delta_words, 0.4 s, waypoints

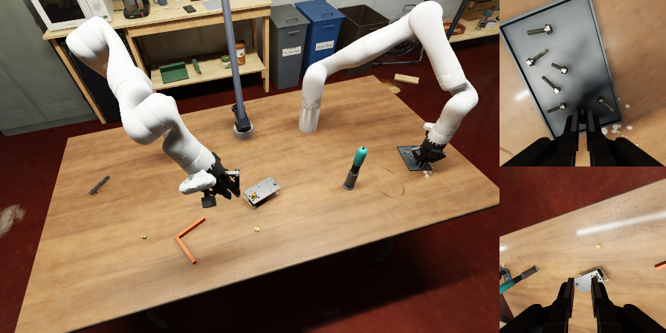R -87 603 424, 39 92 7, -92 40 1, 21. L 698 892 751, 0 100 0, 96 0 -30, 8. Camera 923, -4 76 65, 100 5 0

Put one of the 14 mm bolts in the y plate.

R right 0 tipnear 1 L left 7 up 30 near 10 tipaway 0 close 2
